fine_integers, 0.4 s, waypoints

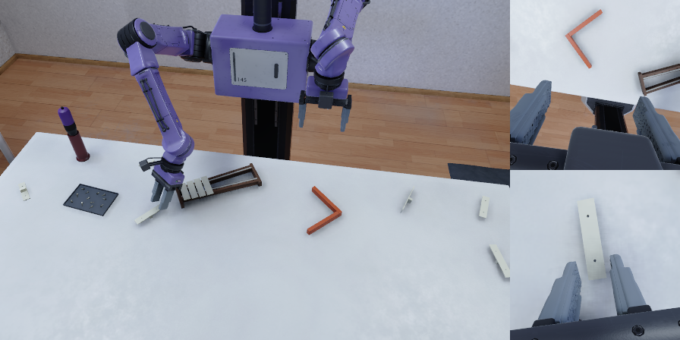R 591 -239 37, 40 -30 -87, -60 -80 0, 34. L 521 231 360, 0 0 -100, 0 -100 0, 94. Base. Camera 1364 209 1040, -69 -13 -72, -17 99 -1
59147,-23881,3697,27377,-9193,7348,3414,52143,23072,36001,31411,22,42,9400,0,0,0

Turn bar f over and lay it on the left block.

59759,-24491,2081,27320,-9306,7330,3414,52140,23063,36007,31411,21,41,9400,0,0,0
